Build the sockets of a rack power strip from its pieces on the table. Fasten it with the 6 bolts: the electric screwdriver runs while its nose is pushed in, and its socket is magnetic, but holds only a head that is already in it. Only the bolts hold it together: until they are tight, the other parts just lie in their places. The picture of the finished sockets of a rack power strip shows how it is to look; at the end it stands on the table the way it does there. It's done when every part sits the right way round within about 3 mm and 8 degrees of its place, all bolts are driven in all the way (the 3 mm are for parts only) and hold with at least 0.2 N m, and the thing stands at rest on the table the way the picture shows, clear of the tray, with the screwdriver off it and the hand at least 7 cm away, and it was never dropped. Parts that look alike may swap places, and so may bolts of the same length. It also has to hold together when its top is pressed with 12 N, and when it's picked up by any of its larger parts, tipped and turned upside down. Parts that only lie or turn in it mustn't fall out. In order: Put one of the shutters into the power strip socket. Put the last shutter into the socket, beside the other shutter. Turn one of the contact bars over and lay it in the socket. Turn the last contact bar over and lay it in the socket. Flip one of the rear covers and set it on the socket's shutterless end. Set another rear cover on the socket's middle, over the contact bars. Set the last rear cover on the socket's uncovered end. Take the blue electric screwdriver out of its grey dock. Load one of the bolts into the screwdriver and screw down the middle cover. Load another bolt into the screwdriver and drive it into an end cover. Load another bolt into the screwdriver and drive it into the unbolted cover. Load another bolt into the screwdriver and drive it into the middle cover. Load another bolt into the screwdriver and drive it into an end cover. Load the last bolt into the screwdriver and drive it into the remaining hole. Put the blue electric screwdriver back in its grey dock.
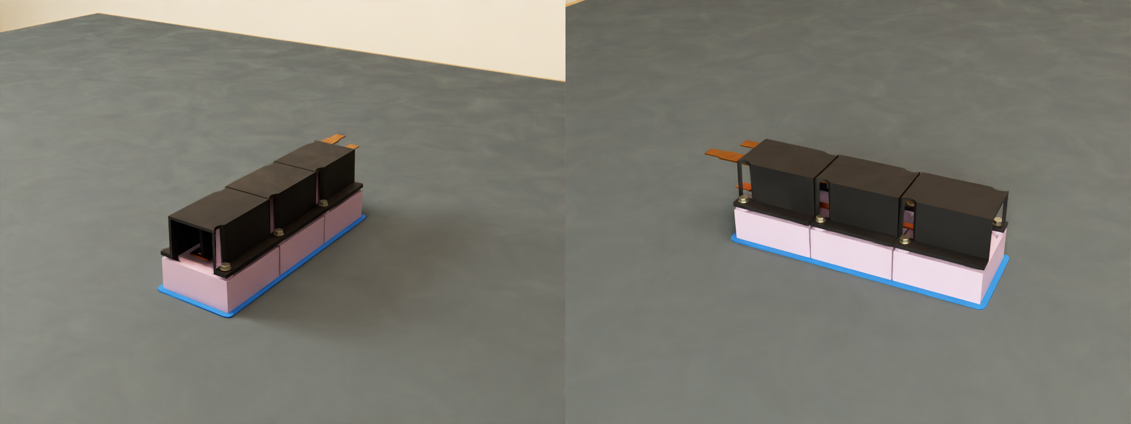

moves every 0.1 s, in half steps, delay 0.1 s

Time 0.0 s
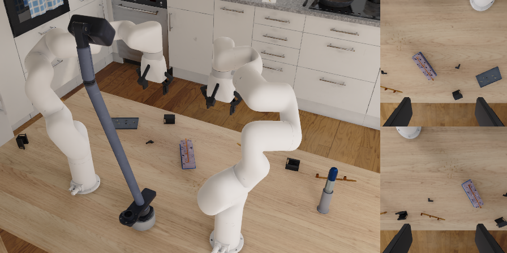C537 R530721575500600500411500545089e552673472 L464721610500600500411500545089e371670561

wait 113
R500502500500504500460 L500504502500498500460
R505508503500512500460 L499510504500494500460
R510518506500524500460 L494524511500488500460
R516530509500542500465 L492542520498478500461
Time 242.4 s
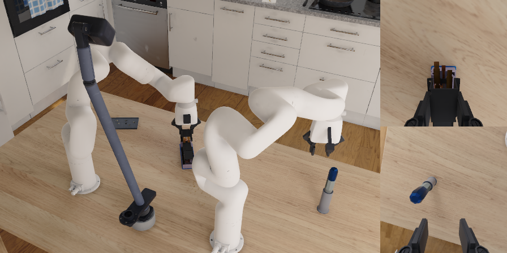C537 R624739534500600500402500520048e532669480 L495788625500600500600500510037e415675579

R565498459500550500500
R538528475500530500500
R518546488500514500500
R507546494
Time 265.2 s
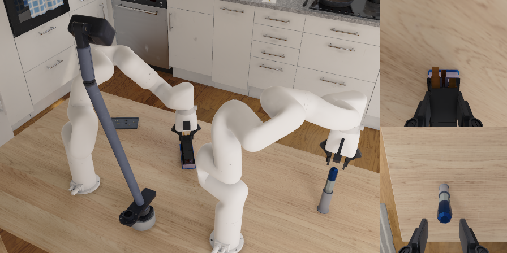C537 R634747528500600500411500545048e537669485 L495796625501600500600499509037e418677581

hold
hold
hold
hold
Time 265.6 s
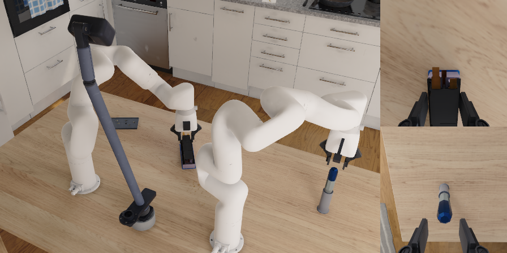C537 R634747528500600500411500545048e537669485 L495797625501600500600499509048e419678581

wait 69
R500502500 L500498500
R500506502500514500500 L500494500
R498514502500530500500 L500486502
R498528502500536500500 L502472502
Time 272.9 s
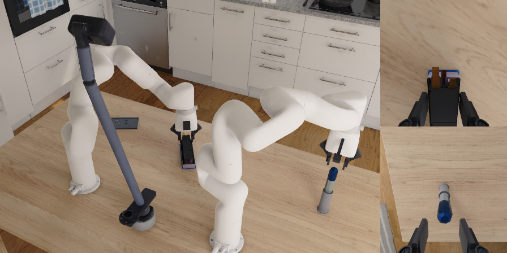C537 R634748528500600500414500551048e537669485 L495796625501600500600499509048e418677580

R500540502502530500500 L502456502
R500550502502518500500 L502448500
R500554500 L500446498
R500548500 L500456498
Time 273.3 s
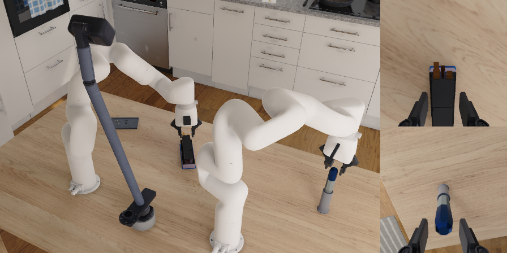C537 R634756528500600500424500565048e539669487 L496787625501600501600499509048e413675578

R500536500 L502470498
R502518500500500498500 L500488498
R500512500500500500460
R500504500500500500460 L502498500
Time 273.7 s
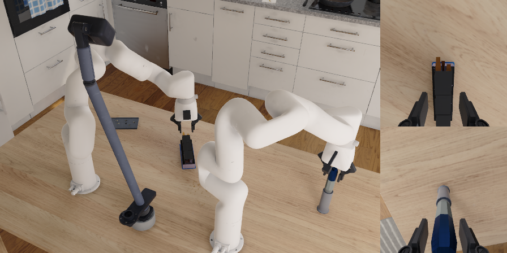C537 R634763528500600500424500565048e541669488 L496781624501600500600499509048e412674577

R500500500500500500460
R500498500500500500460
R500498500500500500466
hold
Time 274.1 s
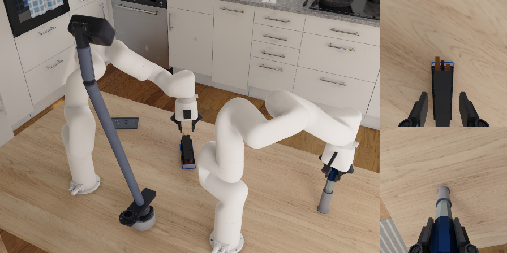C537 R634763528500600500424500565029e541669488 L496781624501600500600499509048e412674577

hold
hold
hold
hold
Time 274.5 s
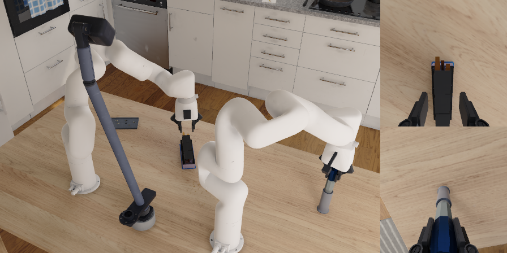C537 R634763528500600500424500565029e541669488 L496781624501600500600499509048e412674577

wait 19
R500496500 L495500503500500500461
R500488500 L485500507500502500500
R500474500 L470500515500506500500
R500458500 L454500522500510500500
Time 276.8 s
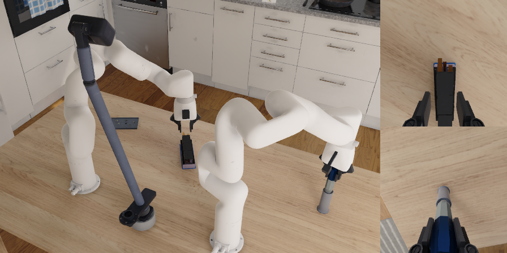C537 R634761528500600500424500565029e540669488 L493781626501600500600499507030e410673577

R500438502 L434500533500512500500
R501422504 L417500541500514500500
R503412505 L411500542500516500500
R503408503 L409498544500518500500
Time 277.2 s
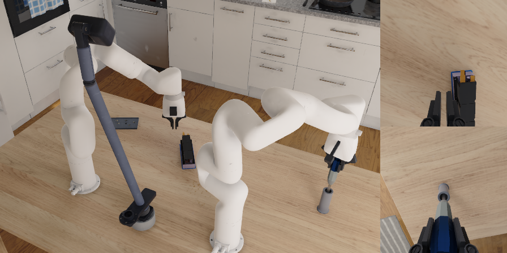C537 R634747528500600500424500566029e537669485 L477781634501600501600499497008e402671575

R502412502 L409498544500518500500
R498424500 L406498545500516502500
R496442501 L404498548498516502500
R498460500 L410496548498518500500
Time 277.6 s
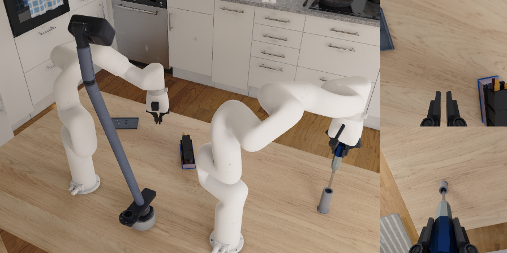C537 R634731529500600500424500565029e536669485 L457781643500600500599500484008e395669573

R498480500 L412498548500516500500
R500490502 L406500545500516500500
R500496502 L406498545500518500500
L405498543500518502500
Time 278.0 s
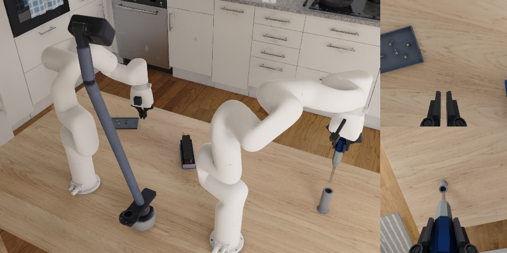C537 R634728529500600500424500565029e537669485 L438780653501600500596499472008e391669572

L404496546500516502500
L406494549500516500500
L413498550500516500500
L420508544500514500500
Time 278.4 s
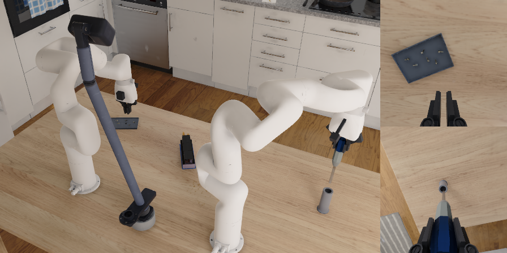C537 R634728529500600500424500565029e537669485 L419780662501600500592499460008e389669573

L437526532500512502500
L465546518
L487554507
L496544501502500500500
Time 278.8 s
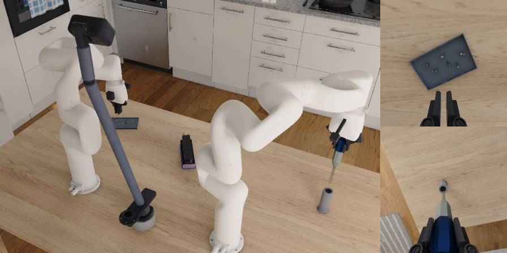C537 R634728529500600500424500565029e537669485 L410788667500600499589500455008e392670580

L502524500
hold
L500502500
hold
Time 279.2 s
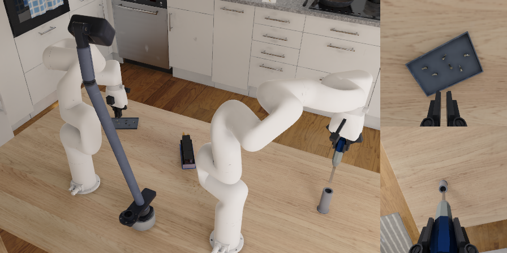C537 R634728529500600500424500565029e537669485 L410791667501600501589500455008e393671581

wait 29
L500500500500502500500
L498502502498508502500
L495504507498518502500
L490508512499536504500
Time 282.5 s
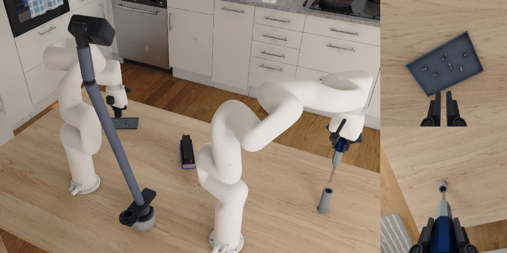C537 R634728529500600500424500565029e537669485 L409791668499600500586500449008e394671582

L483514518500554508500
L482516522500570510500
L477518527499580513500
L476516530495584513500
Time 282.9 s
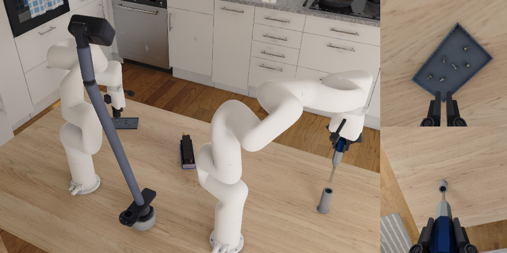C537 R634728529500600500424500565029e537669485 L405794672493600501553505416008e396673587

L478518529493582514500e521514530
L477516527492574512500
L484514522494562510500
L487508517495546507500
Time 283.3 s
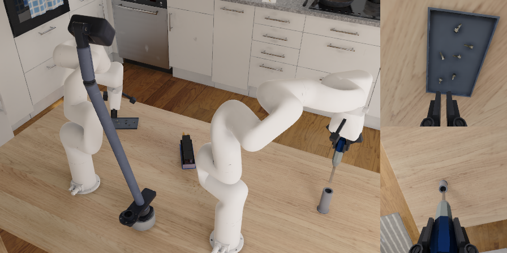C537 R634728529500600500424500565029e537669485 L401798678485599502502502400008e399675592

L496508509495530505500
hold
hold
L498498500502500500500
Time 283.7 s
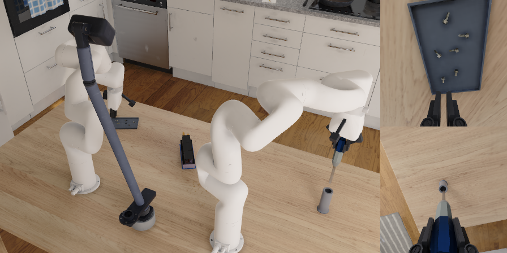C537 R634728529500600500424500565029e537669485 L400799679483599502489500401008e400676594

hold
L500500500500500500500
hold
hold
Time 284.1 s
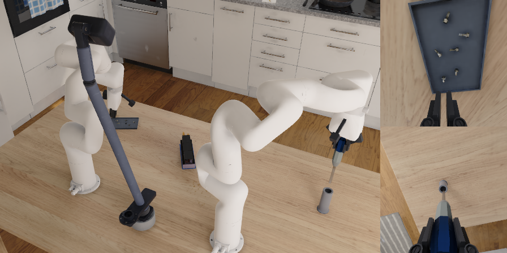C537 R634728529500600500424500565029e537669485 L400799679483599502488500401008e400676594

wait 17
L500506500
L500516498
L499526496500498500500
L500530498
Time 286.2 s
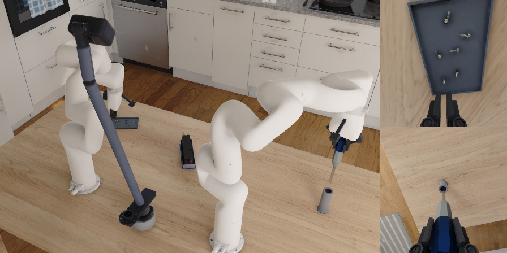C537 R634728529500600500424500565029e537669485 L400801679483599502489500401008e401677595

L500526500
L500518502
L500510502500500500500
hold
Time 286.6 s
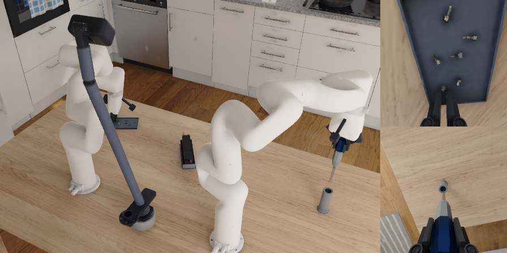C537 R634728529500600500424500565029e537669485 L400805679483599502489500401008e402678598

L500504500
L500504500500500500495
hold
hold
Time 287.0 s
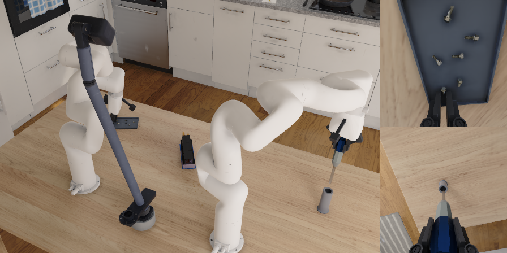C537 R634728529500600500424500565029e537669485 L400805679483599502489500401002e402679598

hold
hold
hold
hold
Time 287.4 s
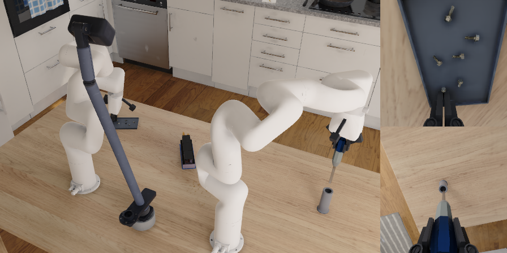C537 R634728529500600500424500565029e537669485 L400805679483599502489500401002e402679598

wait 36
R494498501500498500500 L502500500
R485498505500494500500 L502492500
R470496515500484498500 L505478495
R450496525500472500500 L510462490497502497500
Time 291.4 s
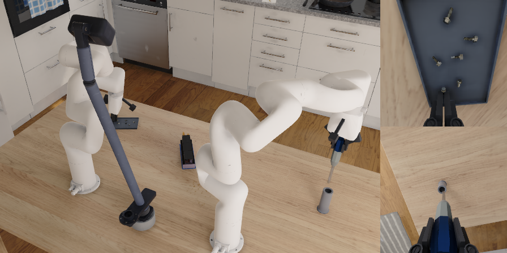C537 R631728530500600500421500561029e535669483 L401804679483599502489500401002e401678597

R432496535500462500500 L523464476490506490500
R417496543498456500500e470506457 L545476455480512484500
R410494546500452500500 L566486438474516477500
R402496546500450500500 L578488428471518472500
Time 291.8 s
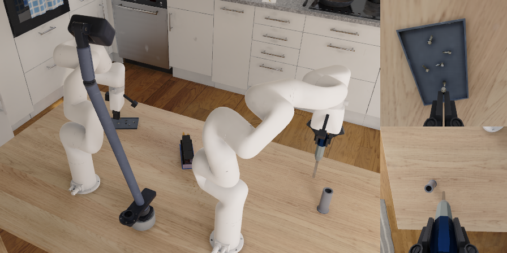C537 R614728539500600500406500534029e528670475 L410798670494599491481490402002e398675592

R403496544500450500500 L575490424472518467500
R406496545500448502500 L579490421472520465500
R407496545500448502500 L579490421472520465500
R411498542500450500500 L578490426474518465500
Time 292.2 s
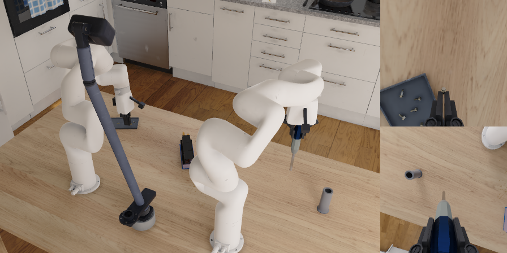C537 R594727548500600500400500497029e524672468 L426796654514595472464478409002e397673589

R411500544500450500500 L576490428475516462500
R407502545500450500500 L576488428477516460500
R406502547500450502500 L576486428479516460500
R404500550500448502500e516500490 L573490424478514458500
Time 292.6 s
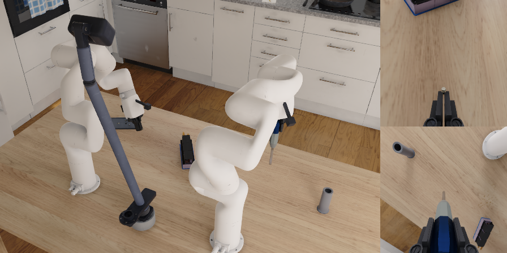C537 R575728557500600500408500462029e524674464 L442793639533583455447477418002e397674589

R406500549498450500500 L573492424478514458500
R404500550500450500500 L577494424480512457500
R402498550500448500500 L581492423482512457500
R410494546500450500500 L575490424482510457500
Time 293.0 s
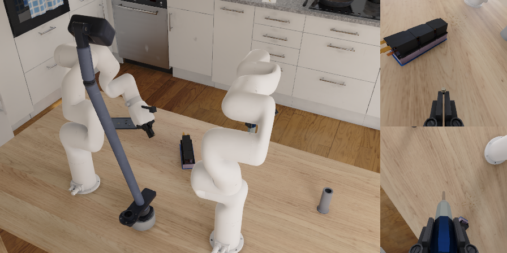C537 R555728567501600500428500431029e527673465 L458791624550563441434484427002e399675592

R406492547500448502500 L574488426484508456500
R406494547500450502500 L570488436487506460500
R408496547500452500500 L557490451489504470500
R407498545500450500500 L538494467493502479500
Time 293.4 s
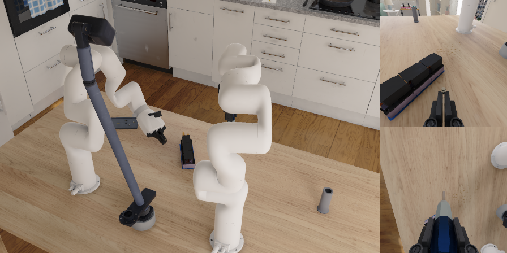C537 R535727577500600499458500409029e530671471 L472789610561542433427497432002e402677596

R409498544500448500500 L520496481495500487500
R407496545502448502500
R407500545500450500500
R408498549500450500500
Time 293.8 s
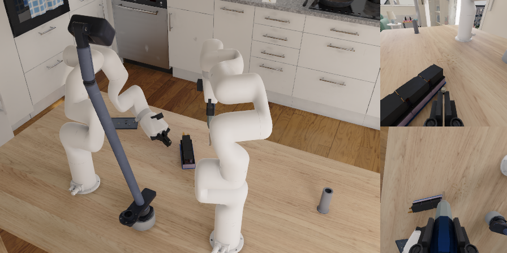C537 R516727586500600500494500400029e531669481 L475788608563537432427500432002e403678597

R407500551500450500500 L500502500
R409502551502450502500
R406504547500450502500
R405502543500450500500
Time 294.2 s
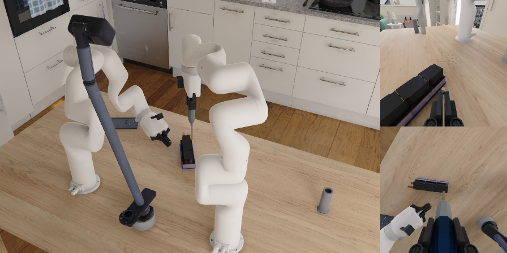C537 R496728597500600499530499405029e530669496 L475788608563537432427500432002e403678597

R405500543500450500500
R415504541500454500500
R438516534500466502500
R464530520500480502500
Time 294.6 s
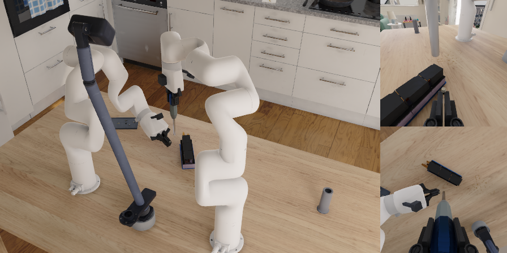C537 R479729605500600499560499420029e527672511 L475788608563537432427499432002e403678597

R490530508
R500518502
hold
hold
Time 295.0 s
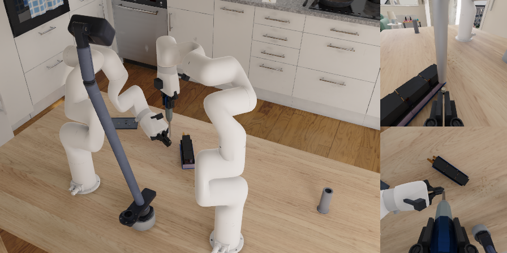C537 R477734606500600499562500421029e527672512 L475788608563537432427500432002e403678597

hold
hold
hold
R500498500
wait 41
L500494500
L500478502
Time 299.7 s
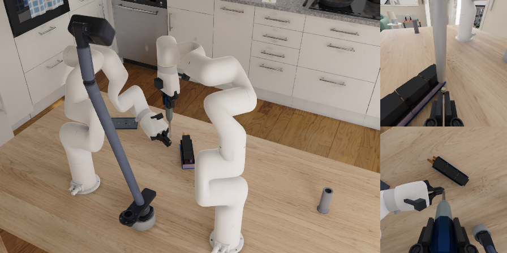C537 R477734606500600499562499421029e527672512 L475788608563537432427499432002e403678597

L500466502
L500476502
L500492500
hold
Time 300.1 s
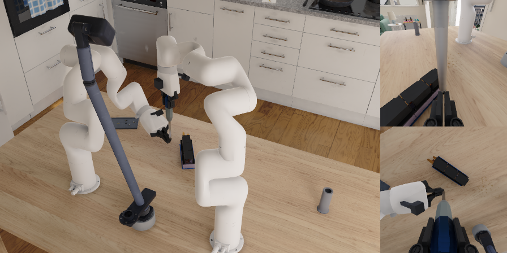C537 R477734606500600499562499421029e527672512 L475784608563537432427499432002e401676594

hold
hold
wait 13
L500500502
hold
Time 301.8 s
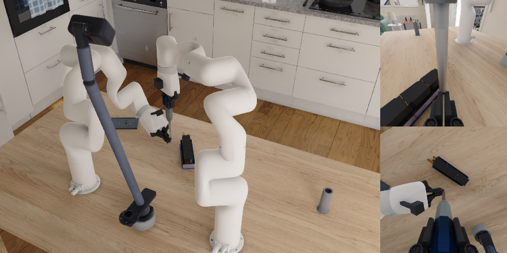C537 R477734606500600499562499421029e527672512 L475783608563537432427500432002e401676594

hold
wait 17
L500496500
L500490500
hold
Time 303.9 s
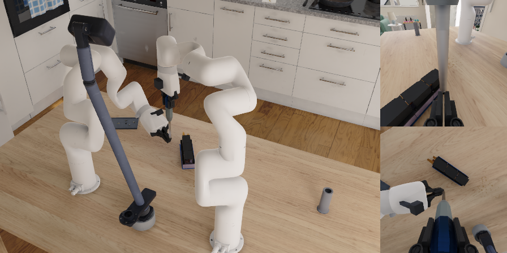C537 R477733606500600499562500421029e527672512 L475783608563537432427499432002e401676594

R500500500500498500500
R502504500500484500500
R502502500500470500500
R502502500500464500500
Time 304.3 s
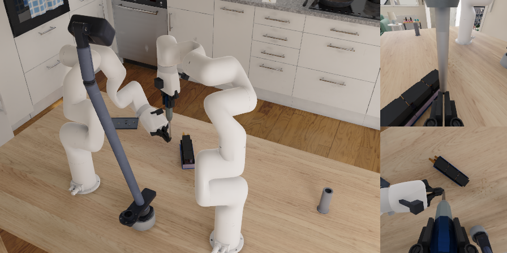C537 R478733606500600499570500428029e527672511 L475783608563538432427499432002e401676593

R500502500500462500500
R500502500500462500500 L500498500
R500502500500462500500
R498502500500462500500
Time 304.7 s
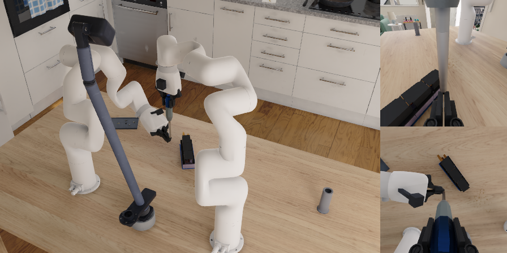C537 R478733606500600499587500451029e527672512 L475783608563538432427499432002e401676593

R498502500500466500500
R500502500500488500500 L500496500
R500500500500510500500
hold
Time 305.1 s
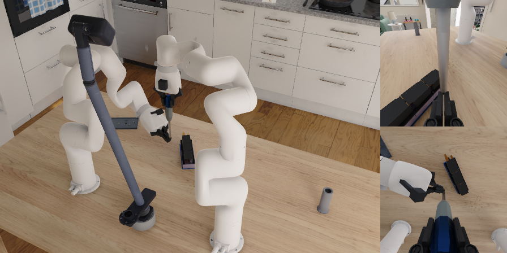C537 R477733606500600499592500460029e527673512 L475782608563538432427499432002e401676593

R500502500 L500496500
hold
R500502500500502500500
hold
R500504500
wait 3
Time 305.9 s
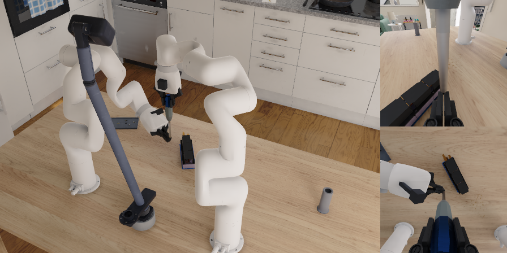C537 R477733606500600499591499458029e527673512 L475782608563538432427499432002e401676593

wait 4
L500500502
L500502502
hold
R500500500500496500500
R500500500500480500500
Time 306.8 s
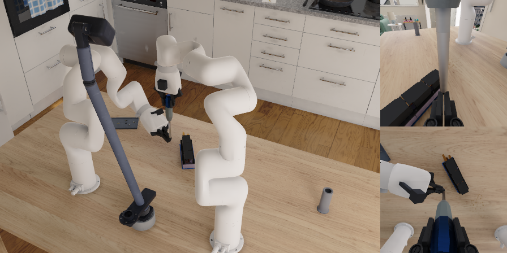C537 R477733606500600499591499459029e527673512 L475783608563538432427499432002e401676593

R500500498500468500500
R500500500500462500500
R500500500500462500500
R500500500500462500500
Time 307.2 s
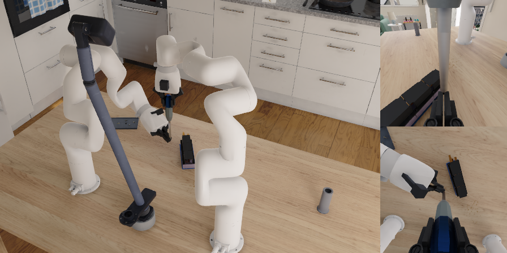C537 R477733606500600499599499483029e527673512 L475783608563537432427500432002e401676593

R500500500500462502500
R500496500500462502500
R500496500500472502500
R500496500500494500500
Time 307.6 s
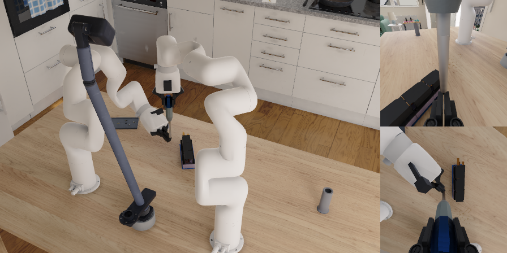C537 R478734606500600499600500509029e527672512 L475782608563537432427500432002e401676593

R500498500500510500500 L498500500
R500498502500510500500 L498500500
hold
hold
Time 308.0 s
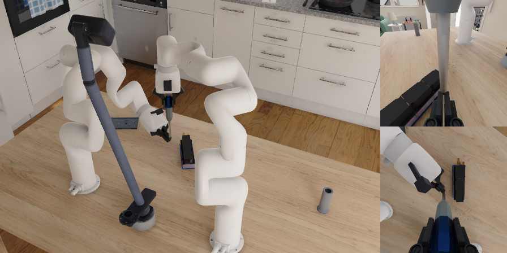C537 R478734606500600499600500504029e527673512 L475782608563537432427500432002e401676593

hold
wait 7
L500500498500500500503
hold
L498500502
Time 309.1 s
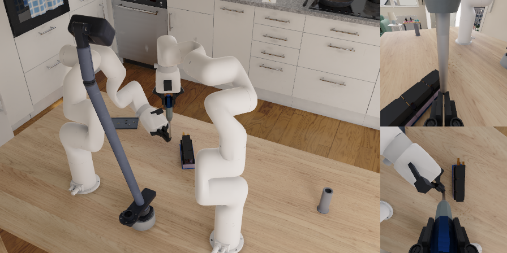C537 R478734606500600499600500504029e527673512 L475782608563537432427499432009e401676593

L494496510
R500496498 L486492519
R500492498 L475484528
R498488500 L473482526
